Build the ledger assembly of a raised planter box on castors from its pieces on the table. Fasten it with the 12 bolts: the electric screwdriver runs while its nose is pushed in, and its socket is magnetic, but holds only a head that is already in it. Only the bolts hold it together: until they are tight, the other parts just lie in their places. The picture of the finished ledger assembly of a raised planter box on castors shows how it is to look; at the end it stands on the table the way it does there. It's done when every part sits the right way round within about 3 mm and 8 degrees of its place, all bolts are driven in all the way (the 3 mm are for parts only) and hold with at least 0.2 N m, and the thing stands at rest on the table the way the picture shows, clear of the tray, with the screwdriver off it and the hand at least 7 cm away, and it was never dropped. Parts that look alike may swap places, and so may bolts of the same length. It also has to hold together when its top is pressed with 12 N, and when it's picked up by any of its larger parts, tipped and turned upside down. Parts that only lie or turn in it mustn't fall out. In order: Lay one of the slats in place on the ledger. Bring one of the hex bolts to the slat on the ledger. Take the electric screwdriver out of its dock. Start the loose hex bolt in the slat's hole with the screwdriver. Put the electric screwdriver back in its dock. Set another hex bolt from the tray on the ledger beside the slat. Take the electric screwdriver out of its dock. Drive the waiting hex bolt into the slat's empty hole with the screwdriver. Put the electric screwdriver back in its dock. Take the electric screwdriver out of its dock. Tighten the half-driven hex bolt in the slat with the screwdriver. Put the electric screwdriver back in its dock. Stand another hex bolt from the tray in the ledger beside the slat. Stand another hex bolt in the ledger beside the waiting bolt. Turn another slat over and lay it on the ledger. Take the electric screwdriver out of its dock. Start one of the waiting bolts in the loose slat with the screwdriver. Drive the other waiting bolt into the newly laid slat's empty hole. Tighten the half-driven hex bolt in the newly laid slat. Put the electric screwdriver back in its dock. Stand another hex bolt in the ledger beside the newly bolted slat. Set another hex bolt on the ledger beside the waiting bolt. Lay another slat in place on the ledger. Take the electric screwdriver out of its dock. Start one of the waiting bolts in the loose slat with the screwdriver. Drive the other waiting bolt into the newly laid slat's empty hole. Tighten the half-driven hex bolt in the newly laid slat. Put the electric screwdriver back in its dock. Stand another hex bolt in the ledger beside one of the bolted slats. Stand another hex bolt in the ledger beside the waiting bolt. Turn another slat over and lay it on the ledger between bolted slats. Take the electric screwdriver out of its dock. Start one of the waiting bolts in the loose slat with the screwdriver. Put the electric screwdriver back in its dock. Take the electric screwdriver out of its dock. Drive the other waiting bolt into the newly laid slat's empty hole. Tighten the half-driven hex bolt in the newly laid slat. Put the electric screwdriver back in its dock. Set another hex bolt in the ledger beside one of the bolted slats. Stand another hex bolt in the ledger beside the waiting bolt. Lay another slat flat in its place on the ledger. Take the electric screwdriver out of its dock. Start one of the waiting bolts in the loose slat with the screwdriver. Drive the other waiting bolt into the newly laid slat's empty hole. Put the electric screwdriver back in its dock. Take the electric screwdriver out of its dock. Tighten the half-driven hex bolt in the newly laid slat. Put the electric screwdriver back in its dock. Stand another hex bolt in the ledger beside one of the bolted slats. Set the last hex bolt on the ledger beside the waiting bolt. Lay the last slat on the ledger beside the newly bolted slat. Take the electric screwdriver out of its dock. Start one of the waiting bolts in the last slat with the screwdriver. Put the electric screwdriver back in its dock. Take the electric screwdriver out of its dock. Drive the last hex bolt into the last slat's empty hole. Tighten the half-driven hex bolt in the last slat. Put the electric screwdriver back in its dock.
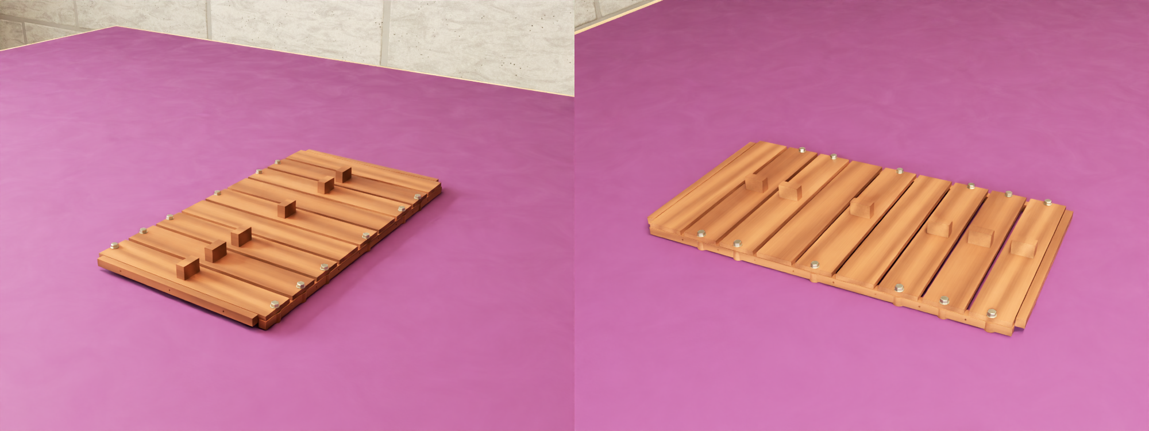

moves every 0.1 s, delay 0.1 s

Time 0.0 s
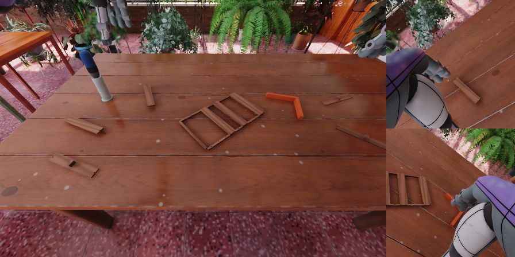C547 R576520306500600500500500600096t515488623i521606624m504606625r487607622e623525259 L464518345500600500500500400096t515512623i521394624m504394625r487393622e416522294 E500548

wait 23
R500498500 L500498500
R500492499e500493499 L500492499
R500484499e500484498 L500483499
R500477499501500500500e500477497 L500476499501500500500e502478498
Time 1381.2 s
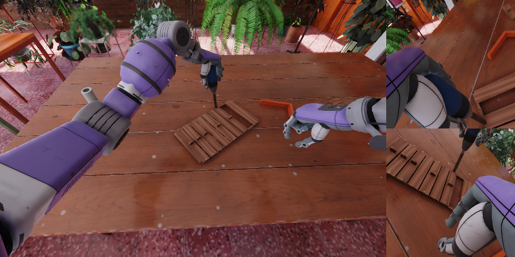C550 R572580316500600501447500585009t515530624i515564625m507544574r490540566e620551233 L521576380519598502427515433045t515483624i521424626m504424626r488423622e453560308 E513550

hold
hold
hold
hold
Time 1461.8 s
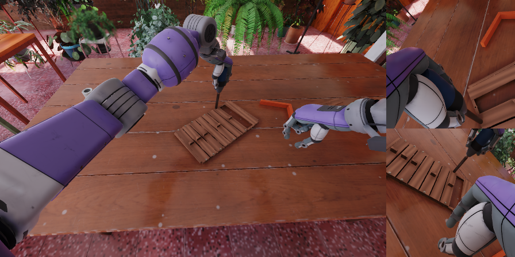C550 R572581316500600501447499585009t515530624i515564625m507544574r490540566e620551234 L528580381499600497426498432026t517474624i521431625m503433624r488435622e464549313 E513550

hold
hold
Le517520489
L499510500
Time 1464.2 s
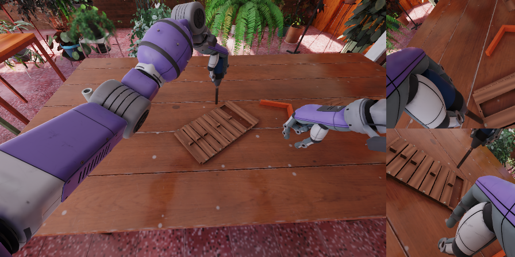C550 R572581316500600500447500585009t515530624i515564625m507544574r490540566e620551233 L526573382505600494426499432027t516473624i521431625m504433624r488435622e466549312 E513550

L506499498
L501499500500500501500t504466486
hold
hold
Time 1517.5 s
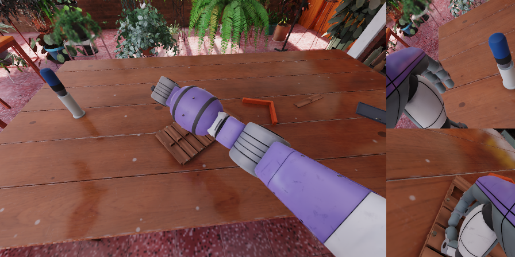C550 R503611368504600504575494566000t518539606i519556607m506545563r490543556e537565297 L358552339505600498535496407058t515490624i521417625m504417625r488416622e386537256 E495550

Rt499498500m500499507r500499505
Rr500499504
Rt500499501r500498504
R501502500m500501502
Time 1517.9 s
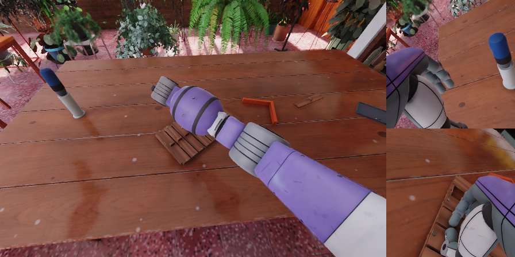C550 R503611368504600504575494566000t517537606i518557608m506543572r490541563e537565297 L358552339505600498535496407058t515490624i521417625m504417625r488416622e386537256 E495550

R501503500
R500503499
R500503499
hold
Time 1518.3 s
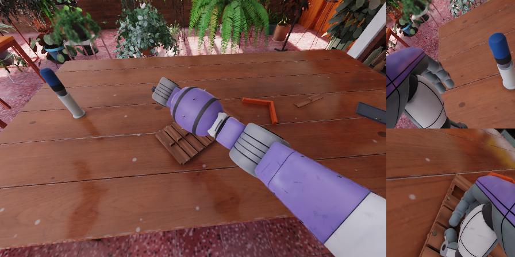C550 R503611368504600504575494566000t518536606i518557608m507544574r490540566e538565297 L358552339505600498535496407058t515490624i521417625m504417625r488416622e386537256 E495550

R500500500
hold
hold
Rt499499501
hold
hold
R500500500
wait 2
R501500501t500499500
hold
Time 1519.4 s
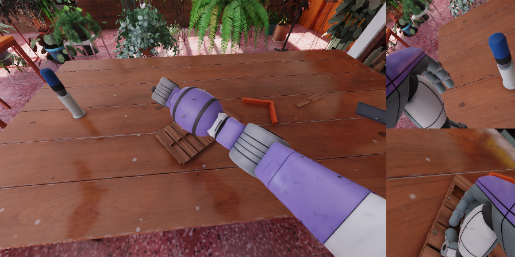C550 R503611367504600504575494566000t517537606i518557608m507544574r490540566e537565297 L358552339505600498535496407058t515490624i521417625m504417625r488416622e386537256 E495550

R501500501500500499500
R502499502
hold
hold
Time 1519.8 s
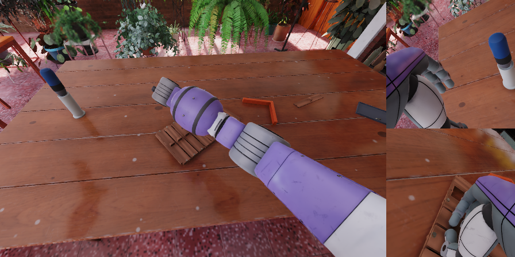C550 R503611368505600504575493566000t517536606i518557608m507544574r490540566e537565297 L358552339505600498535496407058t515490624i521417625m504417625r488416622e386537256 E495550

R498501498
R496501496t500501500
hold
hold
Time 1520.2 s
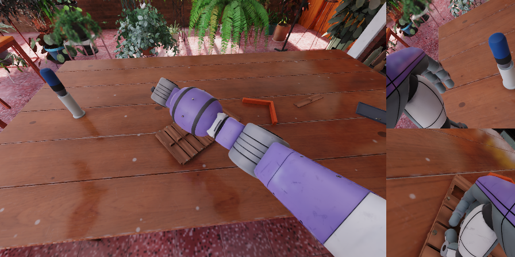C550 R503611367505600504575493566000t517536606i518557608m507544574r490540566e537565297 L358552339505600498535496407058t515490624i521417625m504417625r488416622e386537256 E495550

R502500501
R503500502
R503500502
hold
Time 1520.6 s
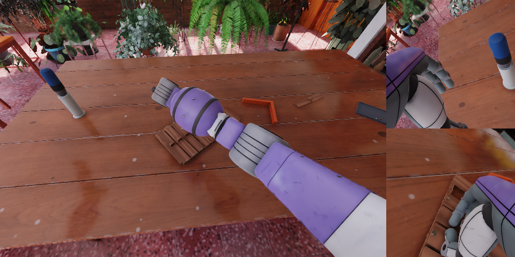C550 R503611368505600504575493566000t517537606i518557608m507544574r490540566e537565297 L358552339505600498535496407058t515490624i521417625m504417625r488416622e386537256 E495550

R500500500
R498499499t500498500i500502500
R498495499
R499491499t500498500i499502500
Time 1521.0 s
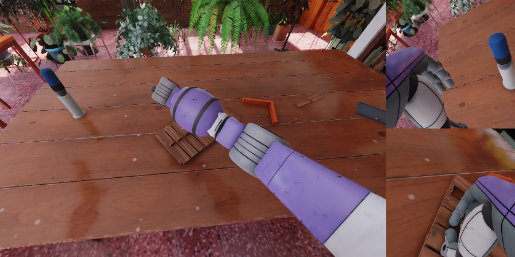C550 R503611367505600504575493566000t517536606i518558608m507544574r490540566e537565297 L358552339505600498535496407058t515490624i521417625m504417625r488416622e386537256 E495550

R501488497
R503488495t501498500i500502500
R505488494
R506489494t500499500
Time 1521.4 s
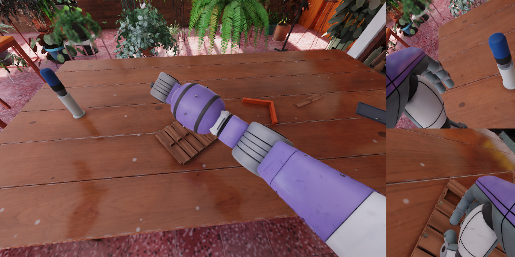C550 R504606366505600504575493566003t518534606i518560608m507544574r490540566e539565298 L358552339505600498535496407058t515490624i521417625m504417625r488416622e386537256 E495550

R504493496
R502498499
hold
hold
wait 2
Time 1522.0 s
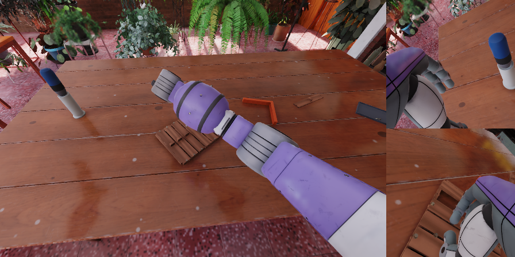C550 R505603365505600504575493566004t517533606i518561608m507544574r490540566e542565298 L358552339505600498535496407058t515490624i521417625m504417625r488416622e386537256 E495550

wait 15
R501497501500499500500
R503490502500498500500
R509487504500494500500
R517492508499488500500
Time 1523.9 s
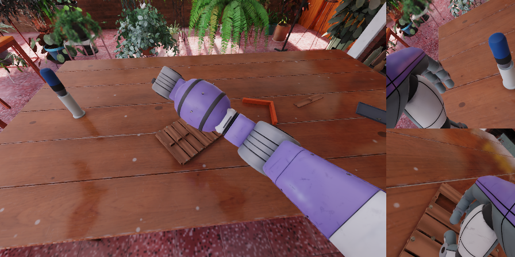C550 R506601365505600504573493568004t517533606i518561608m507544574r490540566e543565298 L358552339505600498535496407058t515490624i521417625m504417625r488416622e386537256 E495550

R525496511499484500500
R527497513499482501500
R527497514499482501500e538497499
R527498514499482500500
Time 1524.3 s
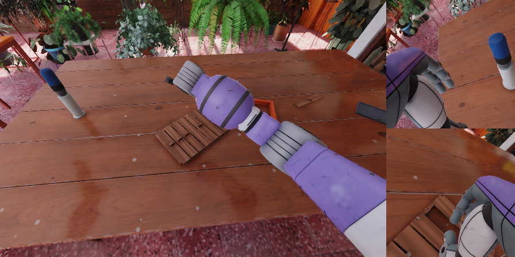C550 R516599370504600504555495583004t517533606i518561608m507544574r490540566e555565299 L358552339505600498535496407058t515490624i521417625m504417625r488416622e386537256 E495550

R528498513499482500500
R528499510499482500500
R528498508500482501500
R527498505500482501500
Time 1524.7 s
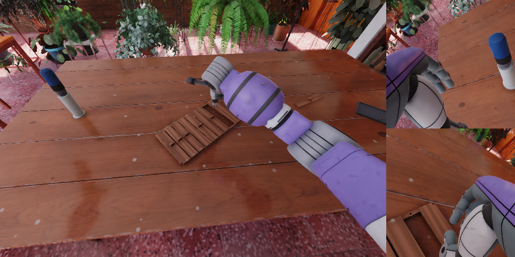C550 R528598375503600503531496595004t517533606i518561608m507544574r490540566e570563297 L358552339505600498535496407058t515490624i521417625m504417625r488416622e386537256 E495550

R527498503499482500500
R527499502499482500500e532491490
R528498500499482501500
R529498496499482501500
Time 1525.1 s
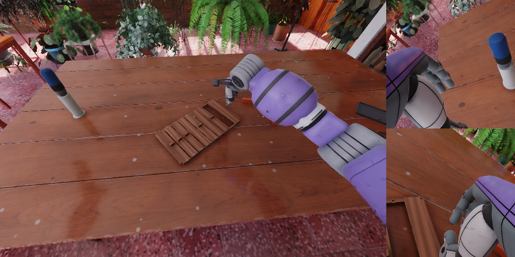C550 R540597377502600503504497600004t517533606i518561608m507544574r490540566e584561293 L358552339505600498535496407058t515490624i521417625m504417625r488416622e386537256 E495550

R529498493499482500500
R529497490500482500500
R529497488499482501500
R530498487499482501500
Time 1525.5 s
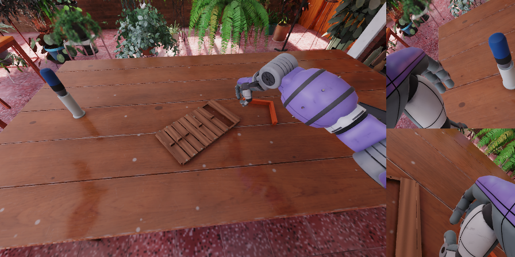C550 R552596373501600503477497597004t517533606i518561608m507544574r490540566e597558287 L358552339505600498535496407058t515490624i521417625m504417625r488416622e386537256 E495550

R530498486499481500500
R529499482499482500500
R530498480499482500500
R530498478499481500500
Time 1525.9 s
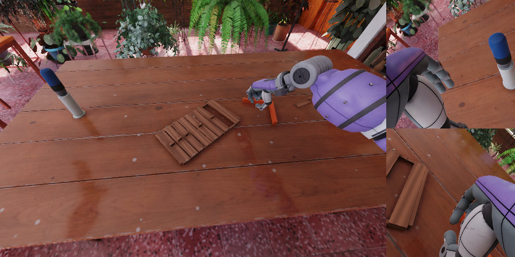C550 R565595366501600502452498588004t517533606i518561608m507544574r490540566e607554279 L358552339505600498535496407058t515490624i521417625m504417625r488416622e386537255 E495550

R530497479498482500500
R528498480498483500500
R524498483499485500500
R519499487499488500500
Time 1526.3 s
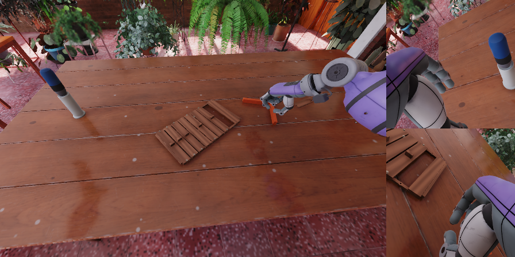C550 R577594357500600501430499572004t517533606i518561608m507544574r490540566e615549271 L358552339505600498535496407058t515490624i521417625m504417625r488416622e386537256 E495550

R513499492499492500500
hold
hold
R500500500
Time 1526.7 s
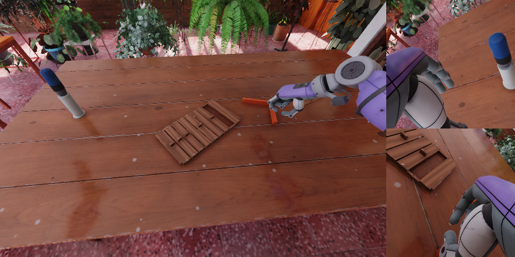C550 R582594355500600500424500565004t517533606i518561608m507544574r490540566e617548269 L358552339505600498535496407058t515490624i521417625m504417625r488416622e386537256 E495550

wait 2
B500499500
B500496500
B500493500
B500490500
B500487500
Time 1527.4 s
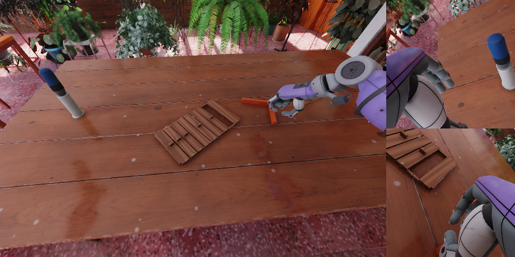C550 R582594354501600500424500565004t517533606i518561608m507544574r490540566e617548269 L358552339505600498535496407058t515490624i521417625m504417625r488416622e386537256 E495550

B500484500
B500481500
B500479500
B500477500
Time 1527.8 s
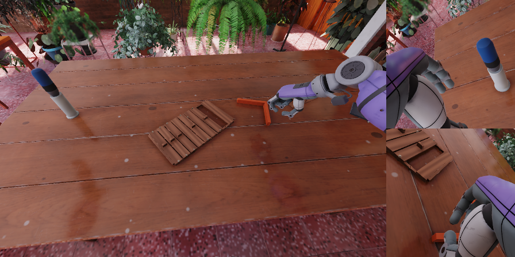C550 R582594354500600500424500565004t517533606i518561608m507544574r490540566e618548269 L358552339505600498535496407058t515490624i521417625m504417625r488416622e387537256 E495550

B500475500
B500473500
B500470500
B500468500
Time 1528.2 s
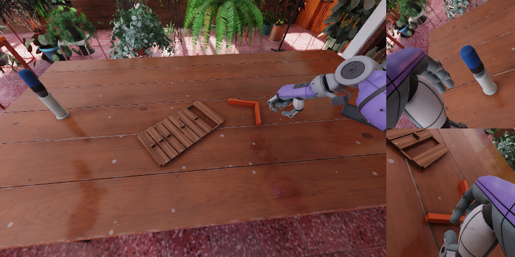C550 R582594354500600500424500565004t517533606i518561608m507544574r490540566e618548269 L358552339505600498535496407058t515490624i521417625m504417625r488416622e388537256 E495550

B500466500
B500464500
B500463500
B500463500
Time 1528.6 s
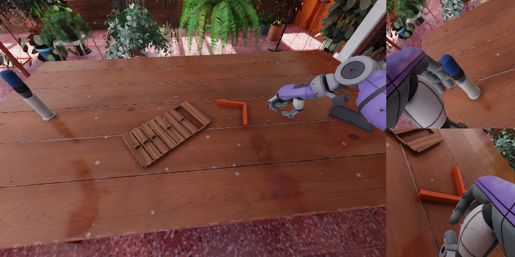C550 R582594354500600500424500565004t517533606i518561608m507544574r490540566e617548269 L358552339505600498535496407058t515490624i521417625m504417625r488416622e386537256 E495550

B501462500
B501460500
B500460499
B500460499
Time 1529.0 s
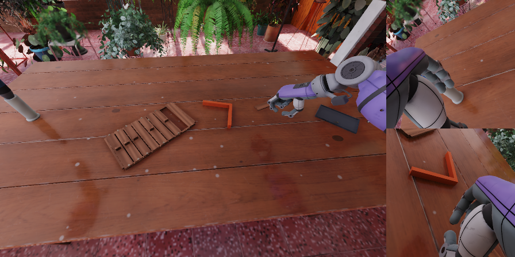C550 R582594354500600500424500565004t517533606i518561608m507544574r490540566e617548269 L358552339505600498535496407058t515490624i521417625m504417625r488416622e386537256 E495550

B500460500
B500461500
B500460500
B500460500
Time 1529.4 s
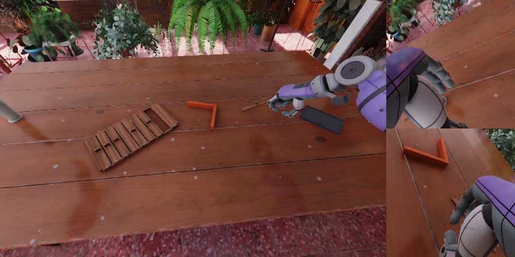C550 R582594354500600500424500565004t517533606i518561608m507544574r490540566e617548269 L358552339505600498535496407058t515490624i521417625m504417625r488416622e386537256 E495550

B500461500
B500463500
B500464500
B500465500
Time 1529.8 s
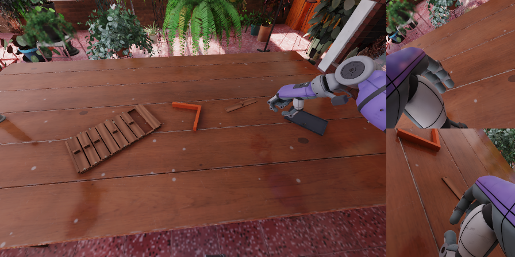C550 R582594355500600500424500565004t517533606i518561608m507544574r490540566e616548269 L358552339505600498535496407058t515490624i521417625m504417625r488416622e386537256 E495550

B500466500
B500468500
B500470500
B500472500
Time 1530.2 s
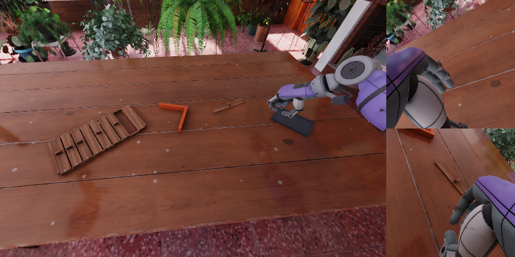C550 R582594354500600500424500565004t517533606i518561608m507544574r490540566e618548269 L358552339505600498535496407058t515490624i521417625m504417625r488416622e387537256 E495550

B500474500
B500476500
B500478500
B501482500
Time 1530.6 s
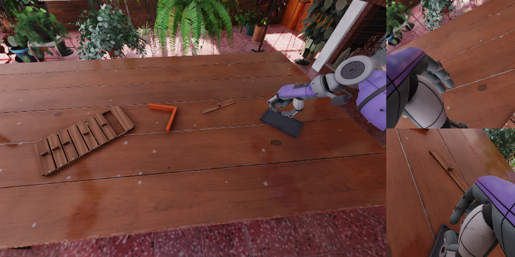C550 R582594354500600500424500565004t517533606i518561608m507544574r490540566e616548269 L358552339505600498535496407058t515490624i521417625m504417625r488416622e386537256 E495550

B501484500
B500487500
B500490500
B500493500
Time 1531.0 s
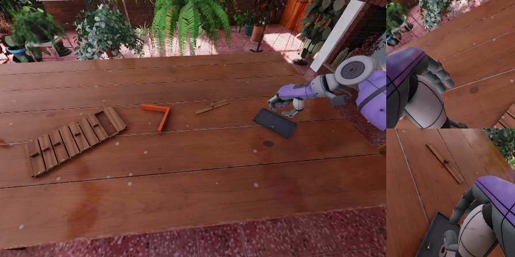C550 R582594354500600500424500565004t517533606i518561608m507544574r490540566e616548269 L358552339505600498535496407058t515490624i521417625m504417625r488416622e386537255 E495550

B500496500
hold
hold
hold
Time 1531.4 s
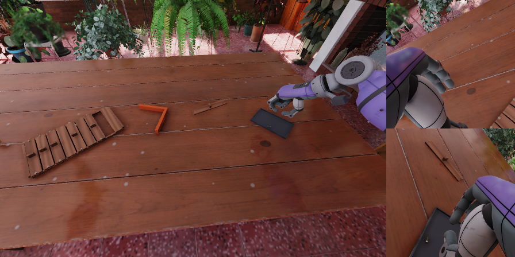C550 R582594354500600500424500565004t517533606i518561608m507544574r490540566e616548269 L358552339505600498535496407058t515490624i521417625m504417625r488416622e386537255 E495550

hold
hold
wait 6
R500497500
R500492500
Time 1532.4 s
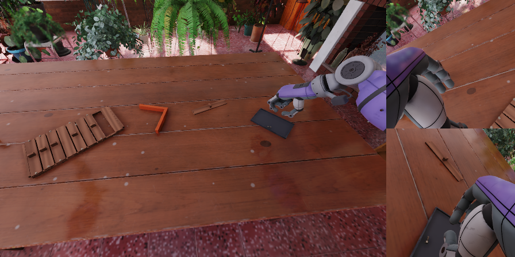C550 R582594354500600500424500565004t517533606i518561608m507544574r490540566e616548269 L358552339505600498535496407058t515490624i521417625m504417625r488416622e386537256 E495550

R499497499
R498513498
R498526498
R499531499
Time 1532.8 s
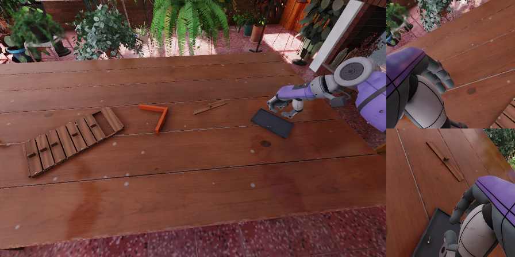C550 R581596354500600500424500565004t517533606i518561608m507544574r490540566e617548269 L358552339505600498535496407058t515490624i521417625m504417625r488416622e386537256 E495550

R499527499
R499520498
R499513499
hold
